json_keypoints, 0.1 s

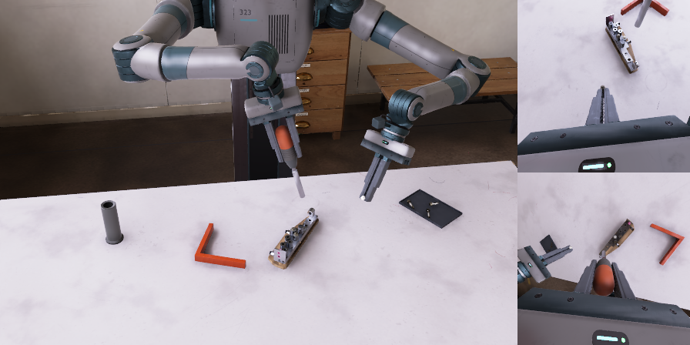R 631 51 256, -4 27 -96, 3 -96 -27, 35. L 596 263 95, 36 -37 -86, -70 -71 1, 4. Base. Camera 1829 -33 1032, -82 1 -57, 1 100 -1
{"right": {"points": [636.2, 18.2, 371.4, 630.7, 77.5, 263.6, 632.1, 24.5, 248.5]}, "left": {"points": [553.1, 306.8, 198.5, 587.6, 254.2, 95.6, 604.3, 271.1, 95.3]}, "base": [0.0, 0.0, 0.000]}

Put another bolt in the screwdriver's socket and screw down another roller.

{"right": {"points": [636.2, 18.2, 370.4, 630.8, 72.8, 261.3, 632.0, 29.3, 248.8]}, "left": {"points": [564.6, 297.7, 172.3, 600.1, 214.7, 92.5, 617.4, 224.7, 92.3]}, "base": [-0.1, 0.0, 0.000]}
